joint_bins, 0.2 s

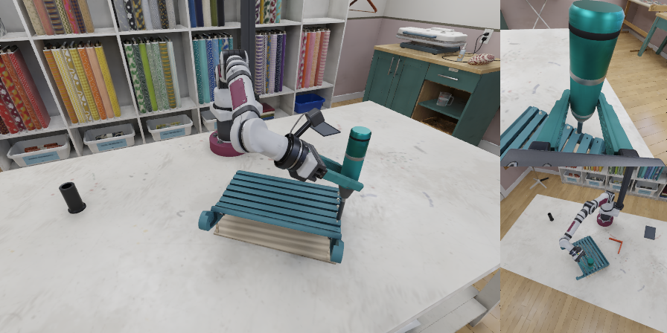R joints 16 64 44 35 96 46, 604 48 226, 28 84 -46, 95 -32 0, 38. Camera 926 -336 564, -75 35 -56, 42 91 0

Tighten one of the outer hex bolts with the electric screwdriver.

129 133 118 125 132 131 0
